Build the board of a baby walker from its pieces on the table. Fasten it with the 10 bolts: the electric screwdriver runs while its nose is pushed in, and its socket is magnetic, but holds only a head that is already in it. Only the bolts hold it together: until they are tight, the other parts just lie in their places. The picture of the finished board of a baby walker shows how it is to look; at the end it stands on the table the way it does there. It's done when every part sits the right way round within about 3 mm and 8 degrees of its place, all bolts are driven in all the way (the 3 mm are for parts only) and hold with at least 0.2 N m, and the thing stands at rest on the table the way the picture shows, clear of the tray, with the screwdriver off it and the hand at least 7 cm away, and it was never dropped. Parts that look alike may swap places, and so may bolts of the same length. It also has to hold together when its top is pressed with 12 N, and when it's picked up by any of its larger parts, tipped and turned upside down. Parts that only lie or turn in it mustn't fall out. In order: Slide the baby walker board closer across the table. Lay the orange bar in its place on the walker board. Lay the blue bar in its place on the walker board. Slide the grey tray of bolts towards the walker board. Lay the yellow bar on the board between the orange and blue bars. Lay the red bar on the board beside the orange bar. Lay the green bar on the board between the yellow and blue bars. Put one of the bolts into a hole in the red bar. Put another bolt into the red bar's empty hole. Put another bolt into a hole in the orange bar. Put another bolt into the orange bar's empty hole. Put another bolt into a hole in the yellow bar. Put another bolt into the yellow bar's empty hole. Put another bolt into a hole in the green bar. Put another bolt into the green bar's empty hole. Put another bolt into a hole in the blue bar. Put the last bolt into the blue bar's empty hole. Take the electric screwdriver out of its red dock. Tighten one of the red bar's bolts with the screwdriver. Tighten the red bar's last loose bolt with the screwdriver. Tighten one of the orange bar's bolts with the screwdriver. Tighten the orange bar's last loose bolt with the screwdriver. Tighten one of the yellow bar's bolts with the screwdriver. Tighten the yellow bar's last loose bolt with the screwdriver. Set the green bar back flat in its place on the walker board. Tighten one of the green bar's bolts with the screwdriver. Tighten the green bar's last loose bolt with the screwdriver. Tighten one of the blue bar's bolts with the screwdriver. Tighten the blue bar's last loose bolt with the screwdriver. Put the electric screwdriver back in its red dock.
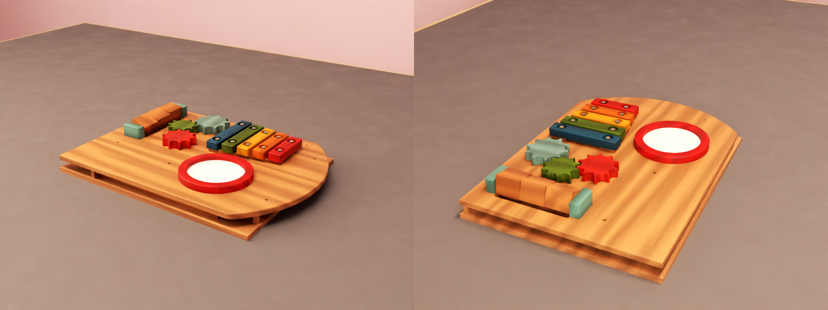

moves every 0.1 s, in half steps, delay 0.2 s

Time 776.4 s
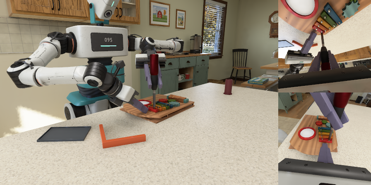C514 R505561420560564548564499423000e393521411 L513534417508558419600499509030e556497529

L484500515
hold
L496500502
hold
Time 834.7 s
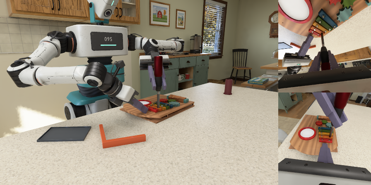C514 R505561420560564548563499423000e393520412 L518538418508559419600498509029e558497533

hold
L501508498
L501510498
L500510500
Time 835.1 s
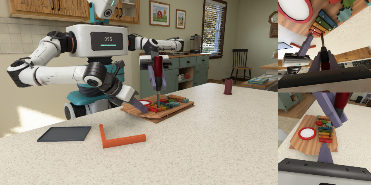C514 R505561420560564548563499423000e393520412 L518538418508559419600498509029e558498533

hold
L501510498
hold
L501510498
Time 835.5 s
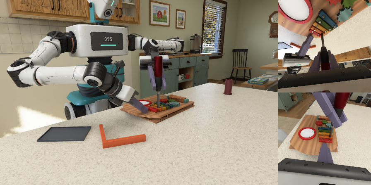C514 R505561420560564548563499423000e393520412 L518538418508558419600498509029e558498533

hold
L501510498
hold
L501510498
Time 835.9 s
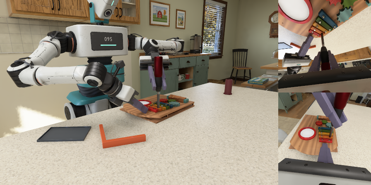C514 R505561420560564548563499423000e393520412 L518538418508558419600499509029e558498533

hold
L502510501
hold
hold
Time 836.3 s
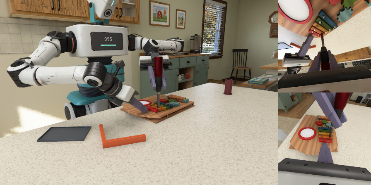C514 R505561420560564548563499423000e393520412 L518538418508558419600499509029e558498533

L501510498
hold
hold
hold
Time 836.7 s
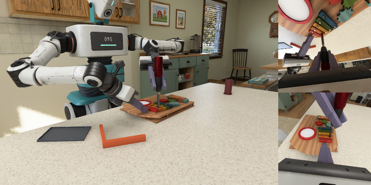C514 R505561420560564548563499423000e393520412 L518539418508558419600499509029e558498533

hold
L501510498
hold
hold
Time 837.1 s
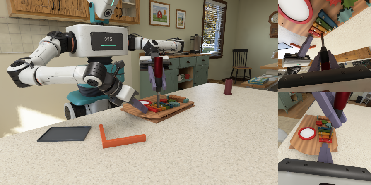C514 R505561420560564548563499423000e393520412 L518539418508558419600499509029e558498533

L500510500
hold
L500510497
hold
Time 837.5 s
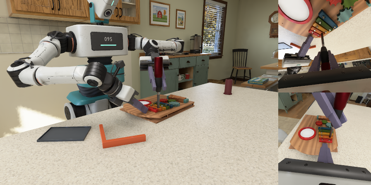C514 R505561420560564548563499423000e393520412 L519539418509558419599499510029e558498533

L500510500
hold
L501512498
L501512498
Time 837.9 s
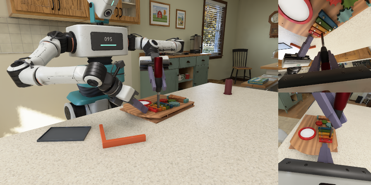C514 R505561420560564548563499423000e393520412 L518539418508558419600498509029e558498533

hold
hold
hold
hold
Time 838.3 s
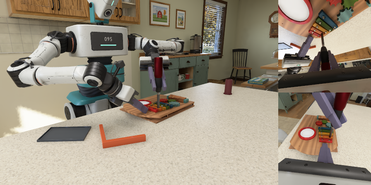C514 R504561420560564548563499423000e393520412 L518539418508558419600499509029e558498533

hold
hold
hold
hold
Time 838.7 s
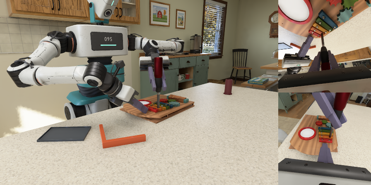C514 R504561420560564548563499423000e393520412 L518539418508558419600499509029e558498533

L500508500
L500496500
L499484502
L496476505
L487466515
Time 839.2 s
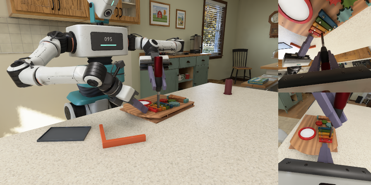C514 R505561420560564548563499423000e393520412 L518537418508558419600499509029e558498533

L472480529
L468494533
L475498526
L484500515
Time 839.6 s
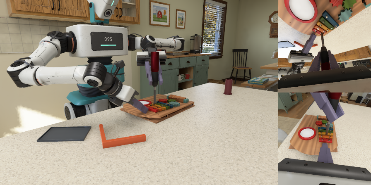C514 R505561420560564548563499423000e393520412 L513534424508558419600499509029e558496534

hold
L499500502
hold
hold
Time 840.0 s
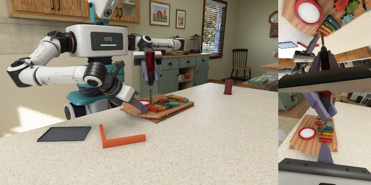C514 R505561420560564548563499423000e393520412 L511534425508558419600499509029e558496534

hold
hold
hold
hold
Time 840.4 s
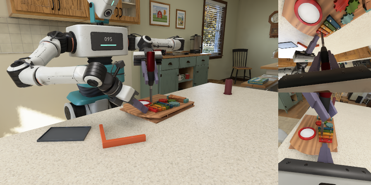C514 R505561420560564548563499423000e393520412 L511534425508558419600499509029e558496534

hold
hold
hold
hold
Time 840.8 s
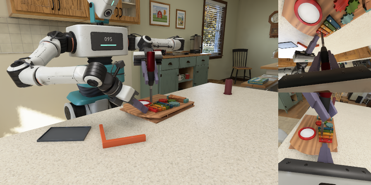C514 R505561420560564548563499423000e393520412 L511534425508558419600499509029e558496534

hold
hold
hold
hold
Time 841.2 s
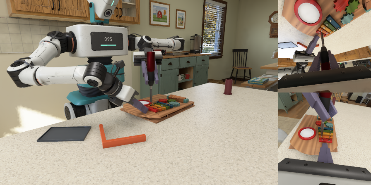C514 R505561420560564548563499423000e393520412 L511534425508558419600499509029e558496534

hold
hold
hold
hold
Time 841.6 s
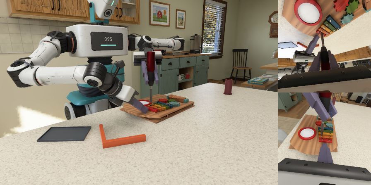C514 R505561420560564548563499423000e393520412 L511534425508558419600499509029e558496534

hold
hold
hold
hold
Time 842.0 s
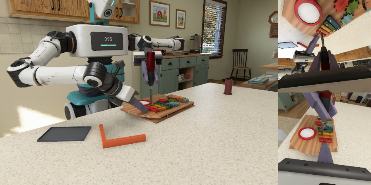C514 R505561420560564548563499423000e393520412 L511534425508558419600499509029e558496534

hold
hold
hold
hold
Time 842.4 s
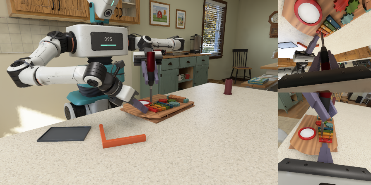C514 R505561420560564548563499423000e393520412 L511534425508558419600499509029e558496534

hold
hold
hold
hold
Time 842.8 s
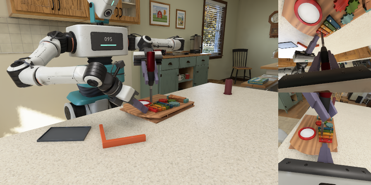C514 R505561420560564548563499423000e393520412 L511534425508558419600499509029e558496534

hold
hold
hold
hold
hold
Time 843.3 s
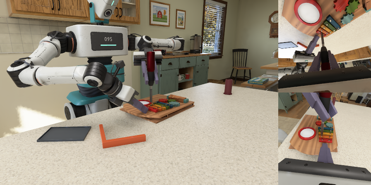C514 R505561420560564548563499423000e393520412 L511534425508558419600499509029e558496534

hold
hold
hold
hold
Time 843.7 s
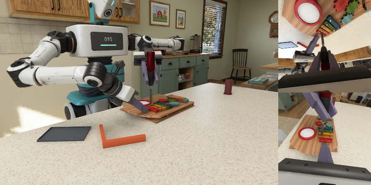C514 R505561420560564548563499423000e393520412 L511534425508558419600499509029e558496534

hold
hold
hold
hold
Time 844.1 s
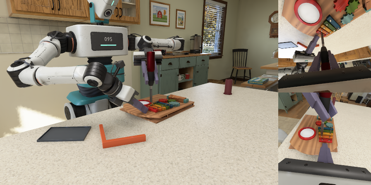C514 R505561420560564548563499423000e393520412 L511534425508558419600499509029e558496534

hold
hold
hold
hold
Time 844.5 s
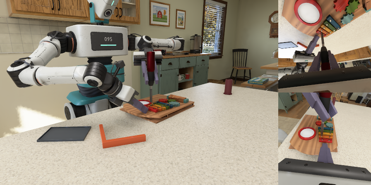C514 R505561420560564548563499423000e393520412 L511534425508558419600499509029e558496534

hold
hold
hold
hold
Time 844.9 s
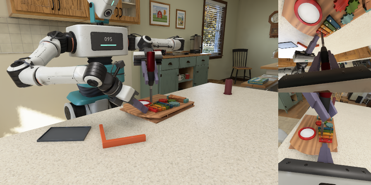C514 R505561420560564548563499423000e393520412 L511534425508558419600499509029e558496534

hold
hold
hold
hold
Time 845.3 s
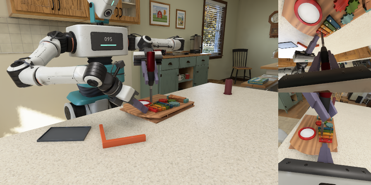C514 R505561420560564548563499423000e393520412 L511534425508558419600499509029e558496534

hold
hold
hold
hold
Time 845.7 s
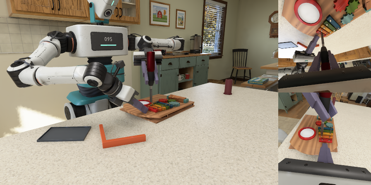C514 R505561420560564548563499423000e393520412 L511534425508558419600499509029e558496534

hold
hold
hold
hold
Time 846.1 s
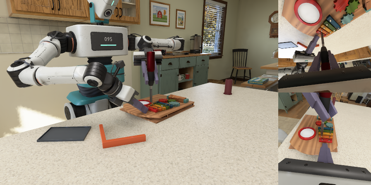C514 R505561420560564548563499423000e393520412 L511534425508558419600499509029e558496534

hold
hold
hold
hold
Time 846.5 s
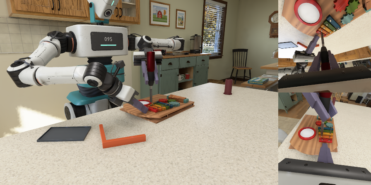C514 R505561420560564548563499423000e393520412 L511534425508558419600499509029e558496534

hold
hold
hold
hold
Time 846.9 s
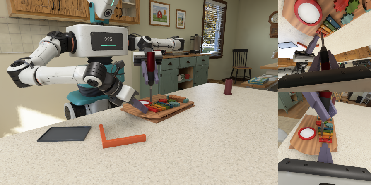C514 R505561420560564548563499423000e393520412 L511534425508558419600499509029e558496534

hold
hold
hold
hold
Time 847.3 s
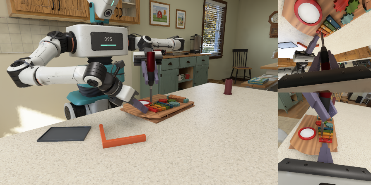C514 R505561420560564548563499423000e393520412 L511534425508558419600499509029e558496534

hold
hold
hold
hold
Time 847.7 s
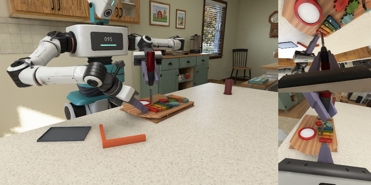C514 R505561420560564548563499423000e393520412 L511534425508558419600499509029e558496534

hold
hold
hold
hold
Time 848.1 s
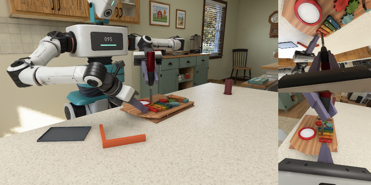C514 R505561420560564548563499423000e393520412 L511534425508558419600499509029e558496534

hold
hold
hold
hold
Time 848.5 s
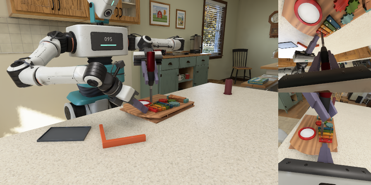C514 R505561420560564548563499423000e393520412 L511534425508558419600499509029e558496534

hold
hold
hold
hold
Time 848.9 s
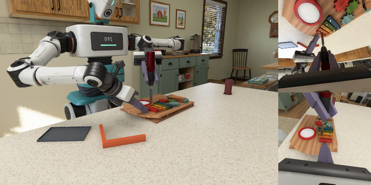C514 R505561420560564548563499423000e393520412 L511534425508558419600499509029e558496534

hold
hold
hold
hold
